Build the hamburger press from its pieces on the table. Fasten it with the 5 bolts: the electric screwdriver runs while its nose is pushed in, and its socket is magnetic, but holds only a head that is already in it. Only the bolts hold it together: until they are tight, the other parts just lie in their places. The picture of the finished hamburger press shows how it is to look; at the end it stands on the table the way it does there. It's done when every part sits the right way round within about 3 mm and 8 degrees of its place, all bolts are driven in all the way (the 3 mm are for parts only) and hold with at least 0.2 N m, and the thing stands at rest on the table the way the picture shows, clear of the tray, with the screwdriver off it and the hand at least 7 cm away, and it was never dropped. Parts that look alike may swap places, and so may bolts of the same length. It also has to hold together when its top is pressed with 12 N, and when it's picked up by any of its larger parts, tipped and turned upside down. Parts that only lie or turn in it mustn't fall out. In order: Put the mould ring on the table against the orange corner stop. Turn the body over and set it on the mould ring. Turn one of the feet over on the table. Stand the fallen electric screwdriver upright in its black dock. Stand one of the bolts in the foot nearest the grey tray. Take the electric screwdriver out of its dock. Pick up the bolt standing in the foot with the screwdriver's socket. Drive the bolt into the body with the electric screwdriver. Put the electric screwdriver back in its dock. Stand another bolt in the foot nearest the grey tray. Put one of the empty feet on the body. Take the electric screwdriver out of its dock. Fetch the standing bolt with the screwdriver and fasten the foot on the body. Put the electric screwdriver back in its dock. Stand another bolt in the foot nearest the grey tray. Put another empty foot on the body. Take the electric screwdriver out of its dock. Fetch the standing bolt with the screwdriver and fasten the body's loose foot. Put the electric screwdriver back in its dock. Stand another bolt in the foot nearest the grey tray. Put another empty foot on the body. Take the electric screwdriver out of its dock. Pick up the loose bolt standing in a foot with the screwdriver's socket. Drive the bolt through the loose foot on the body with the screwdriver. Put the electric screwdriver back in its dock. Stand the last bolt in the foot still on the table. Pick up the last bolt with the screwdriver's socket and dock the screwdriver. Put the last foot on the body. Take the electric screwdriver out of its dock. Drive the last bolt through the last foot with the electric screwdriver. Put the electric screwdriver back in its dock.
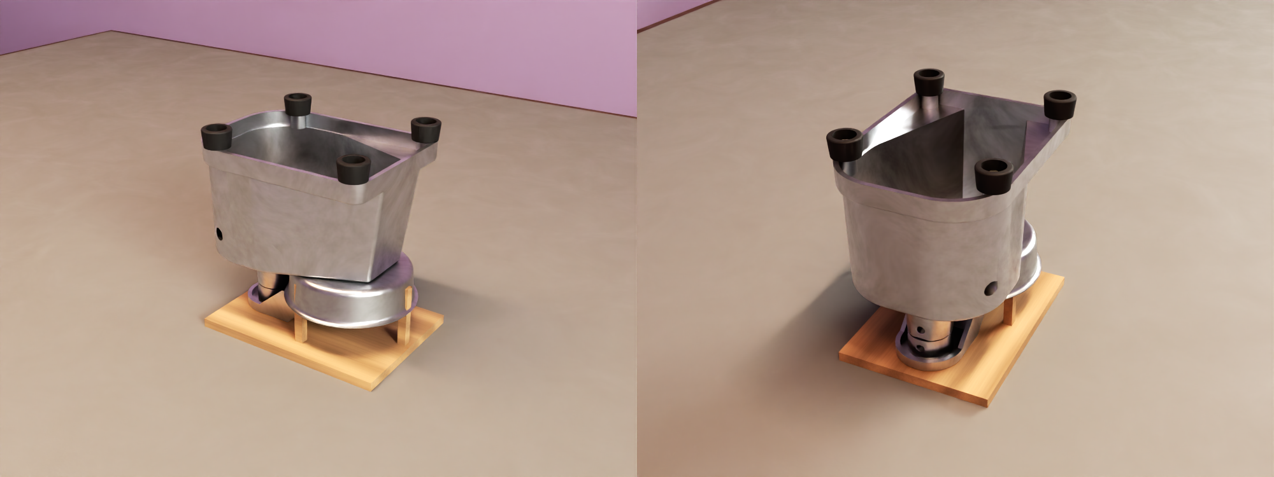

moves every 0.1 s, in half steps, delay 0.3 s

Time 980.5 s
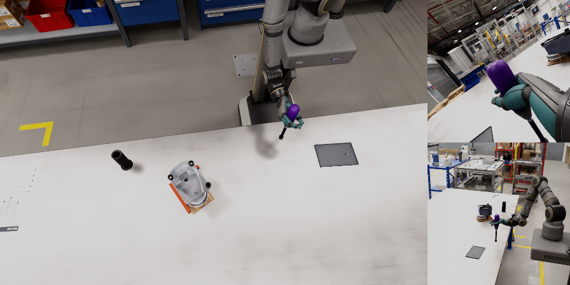C562 R570680361578521441440499420001t513540603i518562604m503544604e547598432

hold
hold
R500498500
R500494500
R500488500
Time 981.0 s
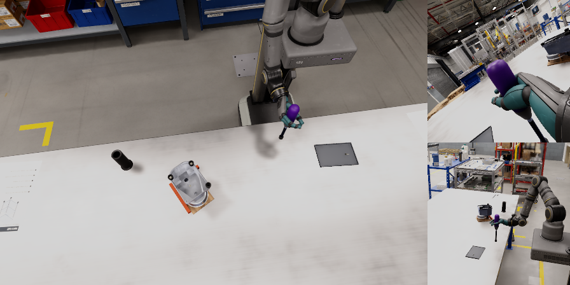C562 R570680361578521441440499420001t513540603i518562604m503544604e547598432

R499480498
R500474496
R499476489
R497482481
R496488480
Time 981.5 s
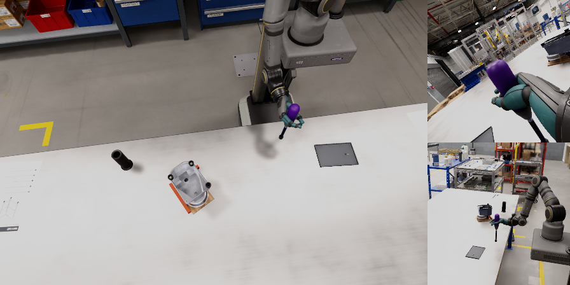C562 R570678361578520441440500420001t513540603i518562604m503544604e548597433

R498492483
R499494489
hold
hold
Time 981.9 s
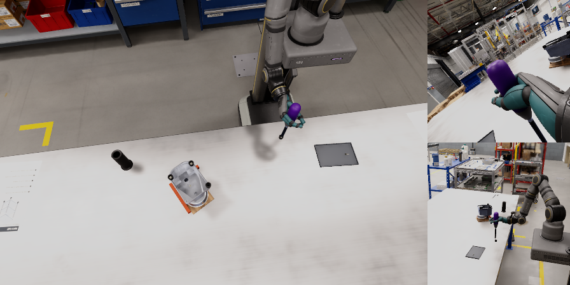C562 R570675359578520441440500420001t513540603i518562604m503544604e549595433

hold
hold
hold
hold
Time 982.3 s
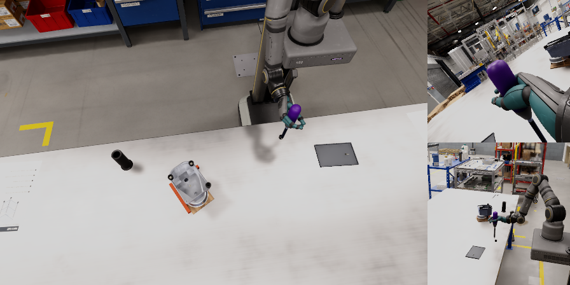C562 R570675357578520441440500420001t513540603i518562604m503544604e549595433

hold
hold
hold
hold
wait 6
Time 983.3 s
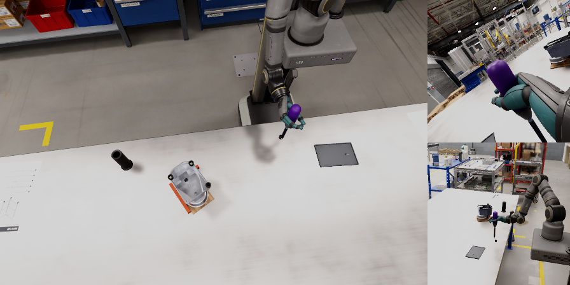C562 R570675357578520441440500420001t513540603i518562604m503544604e549595433

hold
hold
hold
hold
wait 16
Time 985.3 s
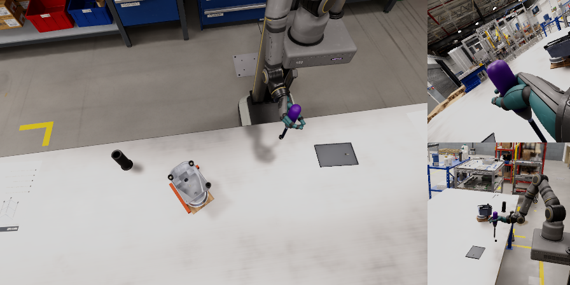C562 R570675357578520441440500420001t513540603i518562604m503544604e549595433

hold
hold
hold
hold
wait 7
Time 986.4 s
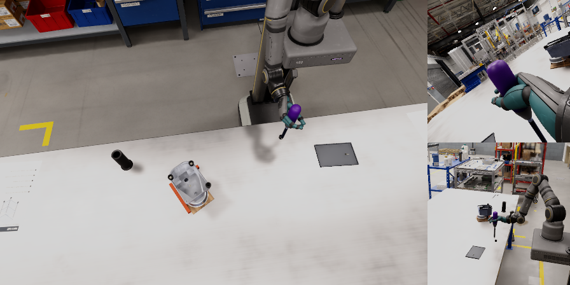C562 R570675357578520441440500420001t513540603i518562604m503544604e549595433

hold
hold
hold
hold
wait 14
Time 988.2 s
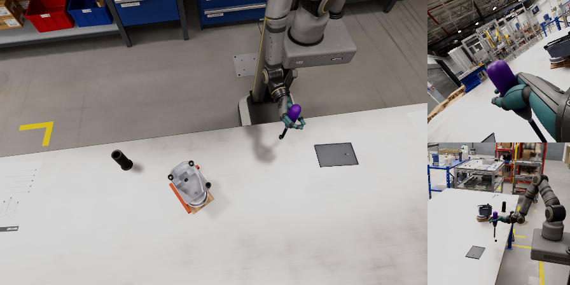C562 R570675357578520441440500420001t513540603i518562604m503544604e549595433

hold
R502488499
R504468498500498500500
R507442492500494500500
R516416484500484500500
R522404477501474502500
R526406472501468502500
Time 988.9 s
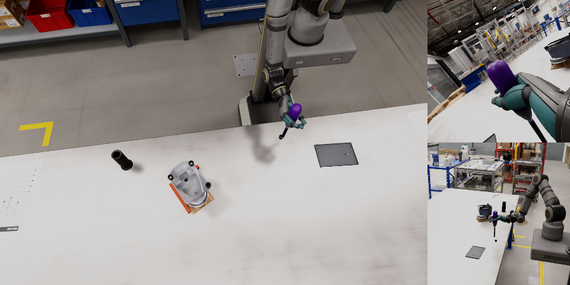C562 R570673357578520441440500420001t513540603i518562604m503544604e550594433

R528414471500466500500
R527422470500466500500
R527426470500464500500
R526428468498464501500
